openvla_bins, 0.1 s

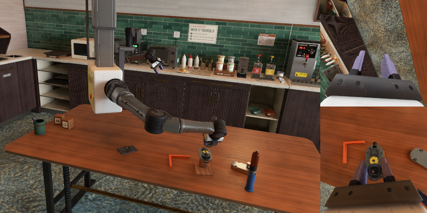R 274 199 1527, -13 49 86, 99 1 15, 35. L -7 -308 2314, 42 69 59, -70 66 -27, 43. Base. Camera 867, 6 -94 -33

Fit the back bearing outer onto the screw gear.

126 135 129 130 125 127 4 128 128 128 128 128 128 116 128 128 128
